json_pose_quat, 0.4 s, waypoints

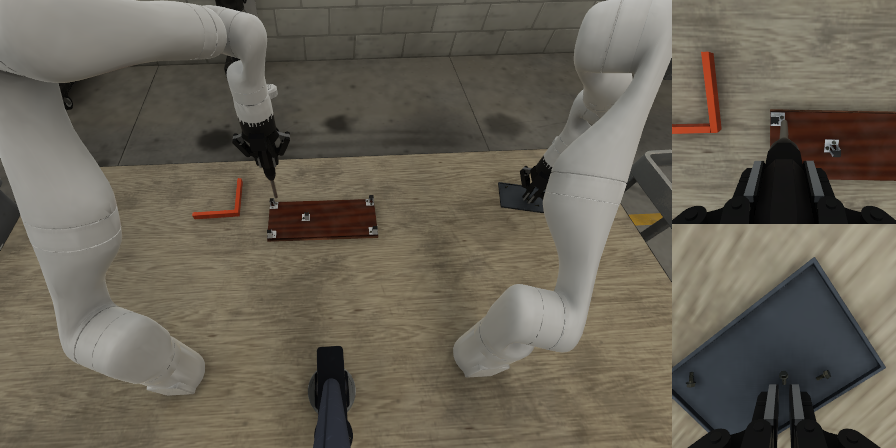R 484 -610 38, 0 0 -100, -77 -64 0, 8. L 509 136 208, 4 0 -100, 0 -100 0, 28. Camera -90 -4 813, 55 -3 -84, -5 -100 0
{"right": {"position": [0.484, -0.610, 0.038], "rotation": [0.000, 0.906, -0.423, 0.001], "gripper": 0.008}, "left": {"position": [0.509, 0.136, 0.208], "rotation": [0.002, -1.000, -0.002, -0.022], "gripper": 0.028}}

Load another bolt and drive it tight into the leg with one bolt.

{"right": {"position": [0.483, -0.610, 0.026], "rotation": [0.000, 0.918, -0.397, 0.002], "gripper": 0.009}, "left": {"position": [0.509, 0.136, 0.209], "gripper": 0.000}}
